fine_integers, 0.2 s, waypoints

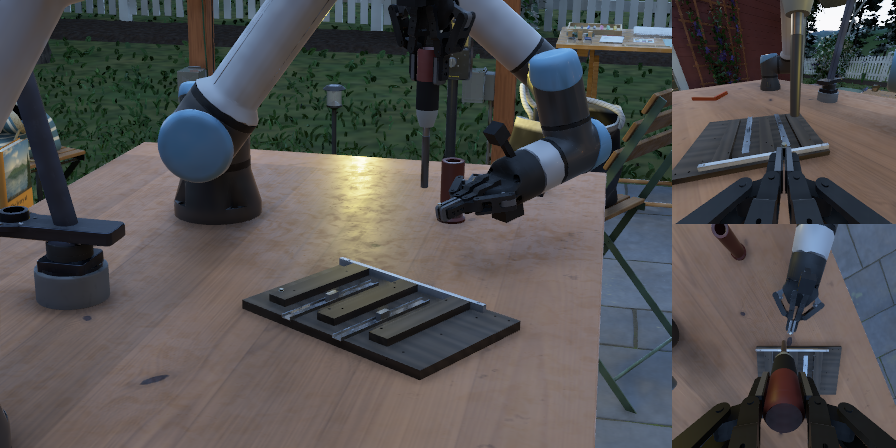R 456 193 1072, 0 0 -100, 87 -50 0, 31. L 493 216 863, -65 -73 -21, -74 67 -2, 2. Camera 687 -1263 1324, -23 92 -31, 97 24 0
45609,19311,107234,-27165,-15777,76,3126,49334,21590,86316,7316,-16668,6158,176

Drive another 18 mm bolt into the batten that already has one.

47507,21135,107334,-27153,-15777,59,996,49547,23104,85925,7288,-15815,6470,0
